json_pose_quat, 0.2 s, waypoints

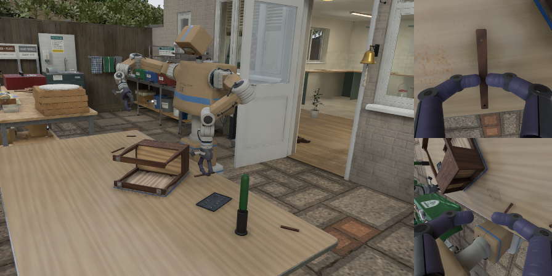R 387 -178 281, 0 71 -71, 0 -71 -71, 22, tips 0 -20 130, 0 19 131. L 269 444 41, 1 -1 -100, -10 -99 1, 6, tips 0 12 129, 0 -11 129. Base. Camera 1138 1615 654, -57 -77 -28, -81 59 4
{"right": {"position": [0.387, -0.178, 0.281], "rotation": [0.383, -0.924, 0.000, 0.001], "gripper": 0.022, "thumb": [0.000, -0.020, 0.130], "index": [0.000, 0.019, 0.131]}, "left": {"position": [0.269, 0.444, 0.041], "rotation": [0.003, 0.999, -0.050, 0.004], "gripper": 0.006, "thumb": [0.000, 0.012, 0.129], "index": [0.000, -0.011, 0.129]}, "base": [0.000, 0.000, 0.000]}

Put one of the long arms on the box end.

{"right": {"rotation": [0.384, -0.923, 0.003, 0.004], "thumb": [0.000, -0.020, 0.131], "index": [0.000, 0.018, 0.131]}, "left": {"position": [0.279, 0.426, 0.110], "rotation": [-0.002, 0.999, -0.050, -0.001], "gripper": 0.000, "thumb": [0.000, 0.005, 0.125], "index": [0.000, -0.001, 0.123]}}
